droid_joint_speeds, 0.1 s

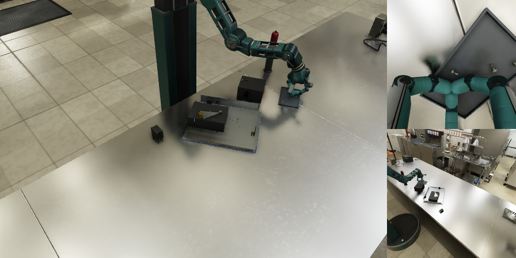R joints -17 31 69 15 -62 157, 585 177 -1, 0 0 -100, -80 -60 0, 0, tips 0 -8 134, 7 4 134, -8 4 134. Torso joints 623. Base. Camera 1154 -1002 932, -54 48 -69, 67 74 0

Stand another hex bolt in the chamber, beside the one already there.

[0.00, 0.00, 0.00, 0.00, 0.00, 0.00, 1.00, 0.000, -0.012, 0.014, 0.000, 0.000, 0.000, 0.000, 0.000, 0.000, 0.000, 0.000, 0.000, 0.00]
